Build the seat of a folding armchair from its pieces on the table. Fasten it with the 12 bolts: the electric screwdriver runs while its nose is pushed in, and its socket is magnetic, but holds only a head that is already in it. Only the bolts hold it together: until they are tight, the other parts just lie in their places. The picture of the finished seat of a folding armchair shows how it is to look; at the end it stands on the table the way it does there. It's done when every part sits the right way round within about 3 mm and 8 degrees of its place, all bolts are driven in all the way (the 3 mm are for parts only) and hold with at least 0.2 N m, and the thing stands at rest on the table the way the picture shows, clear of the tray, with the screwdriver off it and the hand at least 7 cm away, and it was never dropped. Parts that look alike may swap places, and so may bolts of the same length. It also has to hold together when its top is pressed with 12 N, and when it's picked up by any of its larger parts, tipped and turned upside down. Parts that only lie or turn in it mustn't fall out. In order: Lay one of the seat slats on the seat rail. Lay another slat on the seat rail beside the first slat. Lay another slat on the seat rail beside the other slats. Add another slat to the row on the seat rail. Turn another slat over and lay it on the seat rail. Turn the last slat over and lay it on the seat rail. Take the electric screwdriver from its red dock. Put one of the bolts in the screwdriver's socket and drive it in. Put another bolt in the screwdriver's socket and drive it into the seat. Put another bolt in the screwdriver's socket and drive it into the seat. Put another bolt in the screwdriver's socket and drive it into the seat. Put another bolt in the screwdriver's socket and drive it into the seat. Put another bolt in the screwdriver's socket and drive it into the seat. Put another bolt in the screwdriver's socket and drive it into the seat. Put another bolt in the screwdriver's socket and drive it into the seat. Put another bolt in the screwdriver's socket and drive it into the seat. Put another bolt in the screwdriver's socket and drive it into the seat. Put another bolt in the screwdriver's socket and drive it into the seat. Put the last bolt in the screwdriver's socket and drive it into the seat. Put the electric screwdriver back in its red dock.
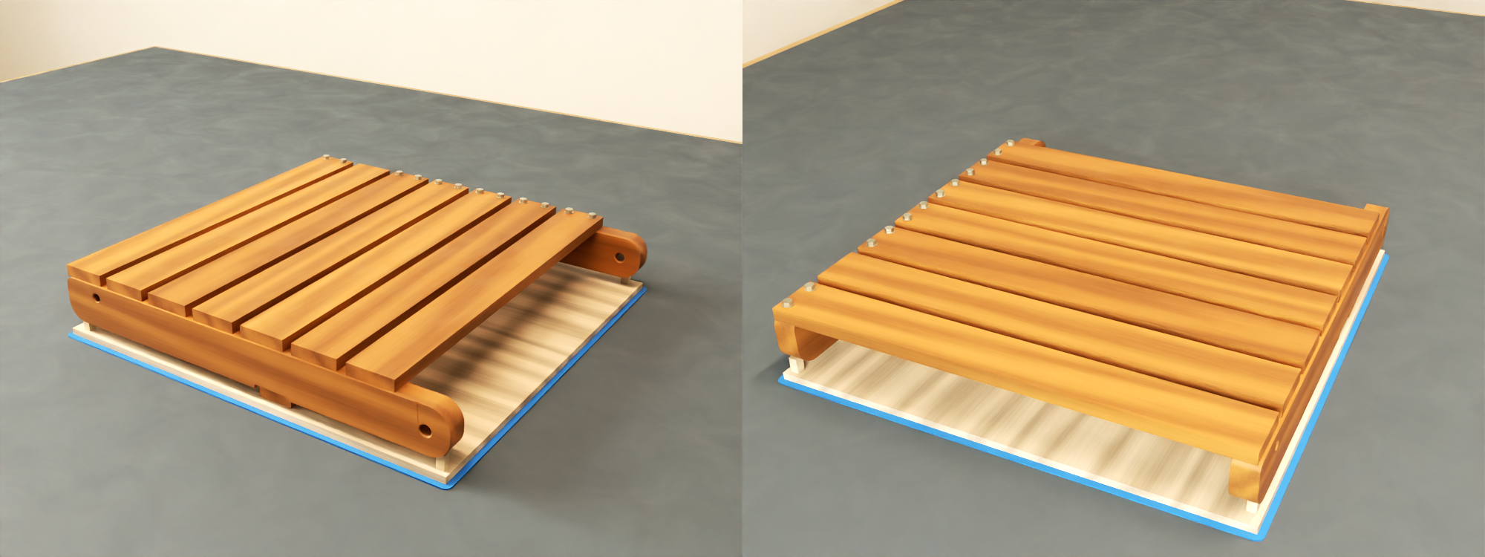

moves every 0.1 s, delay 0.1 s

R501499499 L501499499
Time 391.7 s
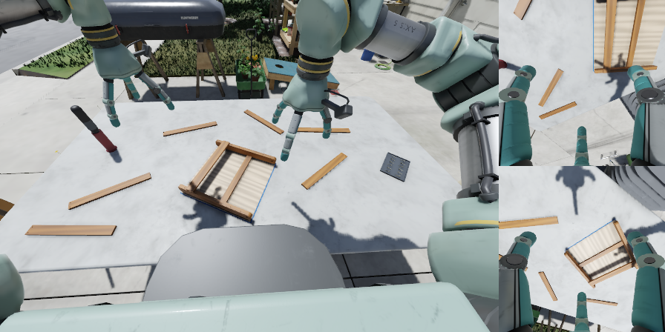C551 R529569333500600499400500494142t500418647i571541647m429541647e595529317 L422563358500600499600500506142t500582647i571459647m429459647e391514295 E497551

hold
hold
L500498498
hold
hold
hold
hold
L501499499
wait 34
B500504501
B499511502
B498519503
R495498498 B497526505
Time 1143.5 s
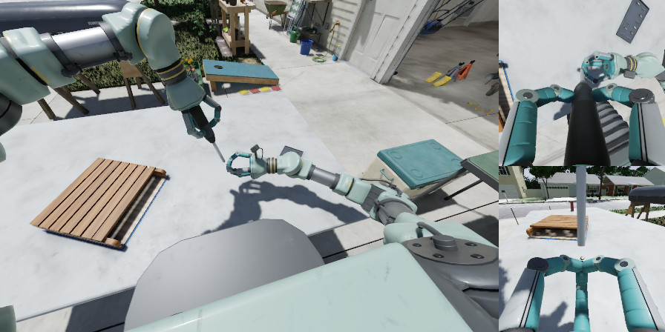C551 R479620349401513508514550585000t500493633i506505633m493504633e596607305 L467577349527596497587477543028t500524632i517491633m480489632e405525297 E485550

L477499498499500485500
L479500498499500487500
L484499498499500490500
L490499498499500493500
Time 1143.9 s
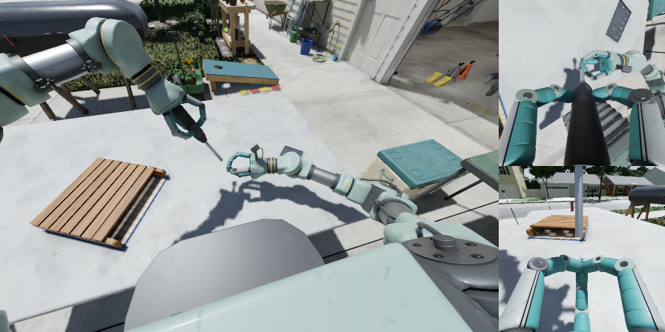C551 R480620349401513508514550585000t500493633i506505633m493504633e596607305 L458577348546588496580460544028t500524632i517491633m480489632e394532292 E485550

L495498499
L499498499500500498500
hold
L500498498
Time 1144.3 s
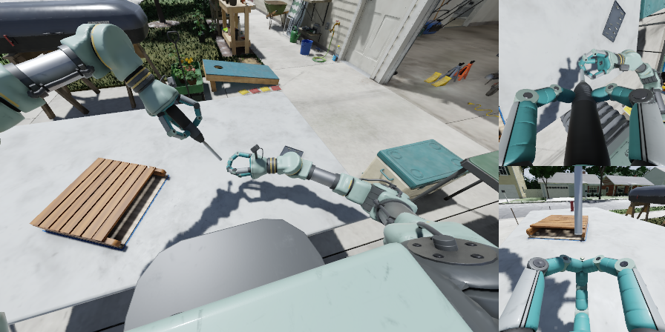C551 R480620349401513508514550585000t500493633i506505633m493504633e596607304 L456577349551586495578456544028t500524632i517491633m480489632e391535291 E485550

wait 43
Li482512485
hold
L502500500
L504503503
L506506503
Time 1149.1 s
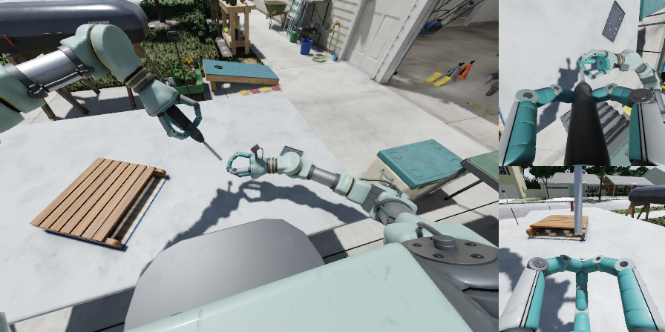C551 R480620349401513508514550585000t500493633i506505633m493504633e596607305 L456577349551586495578456544028t500524632i517490632m480489632e391535291 E485550

L506507501
L505507499
L503505498
L502504498
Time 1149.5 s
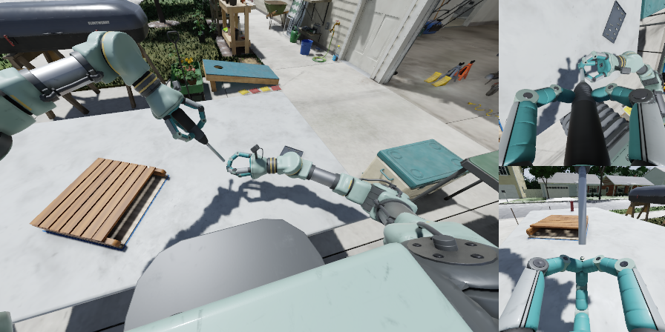C551 R480620349401513508514550585000t500493633i506505633m493504633e596607304 L458581350551586495578456544028t500524632i517490632m480489632e392537292 E485550

L502502498
L502501498501500501500
L502500498
L502499498500500502500
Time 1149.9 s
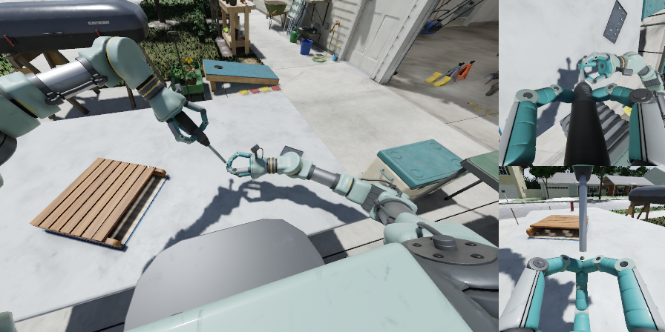C551 R480620349401513508514550585000t500493633i506505633m493504633e596607305 L459582350551586495578456544028t500524632i517490632m480489632e393538293 E485550

L502498499
L502497499500500501500
L503497499501500501500
L504496498501500502500
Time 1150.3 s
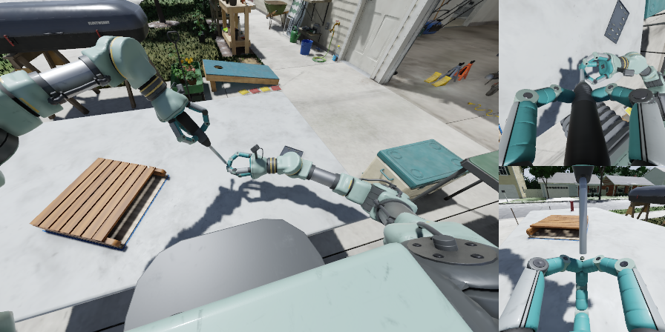C551 R480620349401513508514550585000t500493633i506505633m493504633e596607305 L460583350549587495579458544028t500524632i517490632m480489632e394538293 E485550

L505495497501500504500
L507494497500500506500
L509492498500500508500
L512492498501500511500i483513485
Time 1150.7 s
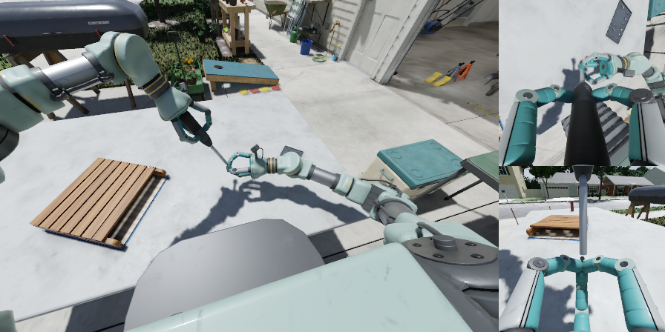C551 R480620349401513508514550585000t500493633i506505633m493504633e596607304 L462582349546589496581460544028t500524632i517490632m480489632e396535294 E485550

L515492498502500512500
L517493497501500513500
L518493496501500513500
L517493497501500513500
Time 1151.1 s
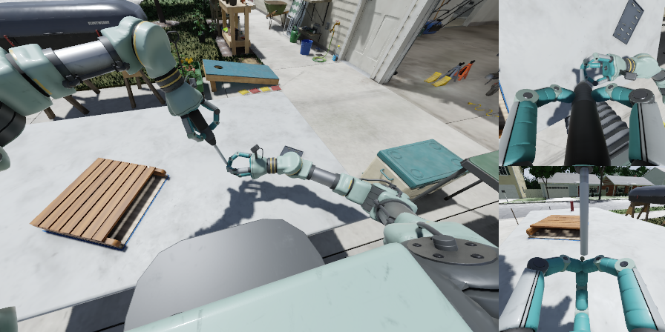C551 R480620349401513508514550585000t500493633i506505633m493504633e596607304 L467580349531595497586473543028t500524632i517491632m480489632e403528298 E485550

L515494497502500512500
L511494497501500509500
L507496497501500506500
L504497498500500503500
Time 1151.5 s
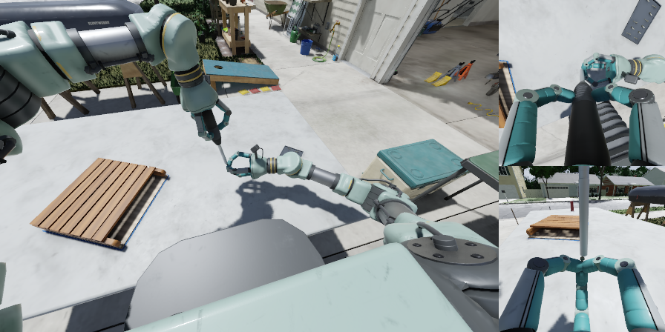C551 R480620349401513508514550585000t500493633i506505633m493504633e596607304 L473579349516599498589486543028t500524632i517491632m480489632e413522300 E485550

hold
hold
hold
hold
